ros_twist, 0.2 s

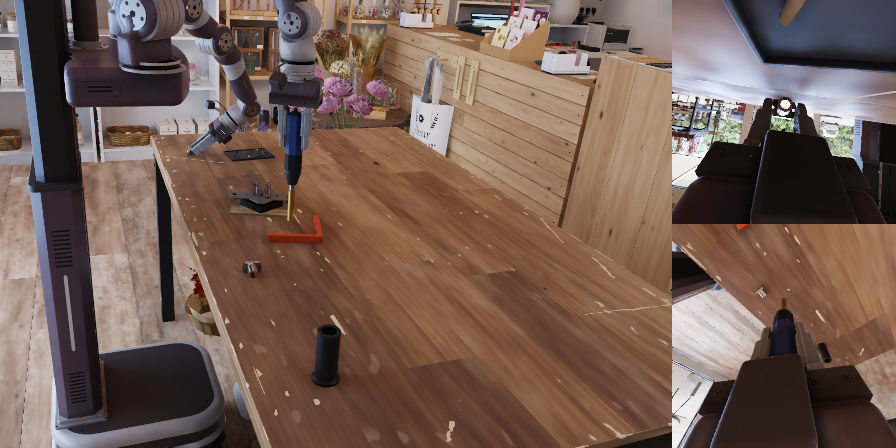R 300 -403 1072, 0 0 -100, 86 -50 0, 33. L 256 474 783, -75 10 -65, -13 -99 0, 33. Base. Camera -75 -1534 1426, 36 84 -40, 93 -36 7

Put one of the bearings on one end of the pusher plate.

right_twist: {linear: {x: 0.000, y: 0.000, z: 0.000}, angular: {x: 0.00, y: 0.00, z: 0.00}}
right_gripper: {position: 0.022}
left_twist: {linear: {x: 0.000, y: -0.002, z: 0.001}, angular: {x: 0.00, y: 0.00, z: 0.00}}
left_gripper: {position: 0.000}
cmd_vel: {linear: {x: 0.000, y: 0.000}, angular: {z: 0.00}}
